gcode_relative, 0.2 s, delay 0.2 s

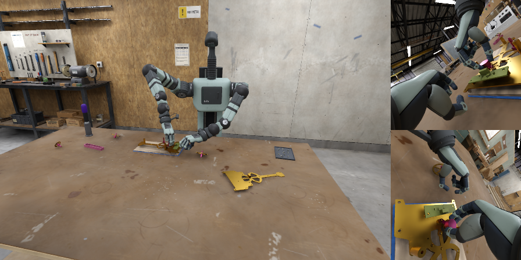R 523 -249 47, -2 -3 -100, 92 39 -3, 16, tips 12 25 104, 20 53 106, 5 54 105, -9 36 47. L 579 -171 34, 15 -55 -82, -55 65 -53, 8, tips 15 -25 91, 15 -54 92, 5 -36 62, -8 -34 55. Base. Camera 1625 -73 526, -94 -3 -34, -3 100 0

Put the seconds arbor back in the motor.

T1 G91 G1 X-1.3 Y-0.1 Z0.2 A0.0 B-0.3 C0.0 S1.0
T2 G91 G1 X0.0 Y0.0 Z0.0 A0.0 B0.0 C0.0 S8.5
